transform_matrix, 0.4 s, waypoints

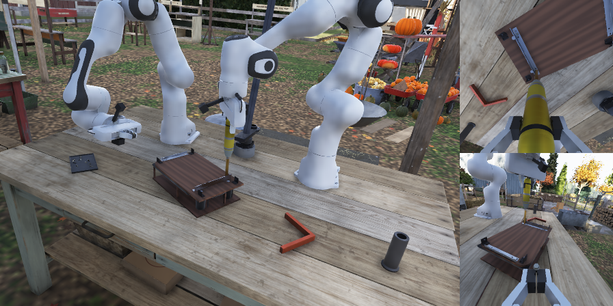R 438 -283 166, 0 100 -6, 99 1 13, 2. L 375 93 275, 0 1 -100, -75 -66 0, 34. Camera 1263 511 648, -82 -38 -43, -45 89 8
right matrix: -0.135 0.991 0.000 0.438 0.064 0.009 0.998 -0.283 0.989 0.135 -0.065 0.166; gripper: 0.002
left matrix: 0.660 -0.751 -0.004 0.375 -0.751 -0.660 0.011 0.093 -0.011 -0.004 -1.000 0.275; gripper: 0.034

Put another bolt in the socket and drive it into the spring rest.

right matrix: -0.003 1.000 -0.002 0.437 0.004 0.002 1.000 -0.266 1.000 0.003 -0.004 0.166; gripper: 0.000
left matrix: 0.697 -0.717 -0.003 0.375 -0.717 -0.697 0.013 0.094 -0.011 -0.007 -1.000 0.277; gripper: 0.000
